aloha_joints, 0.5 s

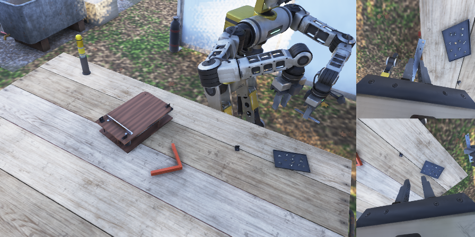R joints 91 69 -69 116 -81 109 64, 372 -302 290, 2 0 -100, 28 96 0, 30. L joints 85 1 -92 79 -95 88 81, 424 -69 137, 0 1 -100, 4 -100 -1, 13. Torso joints 397. Base. Camera 657 -1106 921, -51 50 -70, 66 75 6
[1.478, 0.015, -1.604, 1.379, -1.653, 1.533, 1.408, 0.12, 1.581, 1.196, -1.200, 2.016, -1.408, 1.902, 1.125, 0.27, 0.397, 0.000, 0.000, 0.000]

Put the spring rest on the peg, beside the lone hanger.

[1.480, -0.031, -1.607, 1.340, -1.655, 1.536, 1.392, 0.03, 1.577, 1.247, -1.191, 2.043, -1.398, 1.901, 1.129, 0.27, 0.397, 0.000, 0.000, -0.303]
